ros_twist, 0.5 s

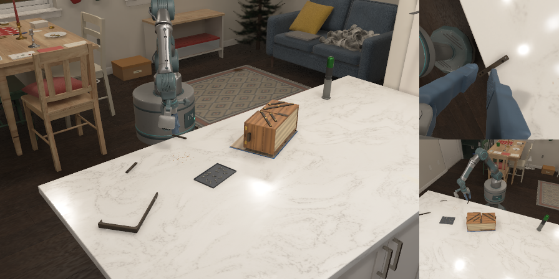R 280 -436 795, 4 17 -98, 37 -92 -14, 23. Base. Camera 1062 -2003 1674, -32 82 -47, 93 36 -1

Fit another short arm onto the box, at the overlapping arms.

twist: {linear: {x: -0.015, y: 0.001, z: 0.007}, angular: {x: 0.18, y: -0.37, z: 1.05}}
gripper: {position: 0.024}
cmd_vel: {linear: {x: 0.000, y: 0.000}, angular: {z: 0.000}}
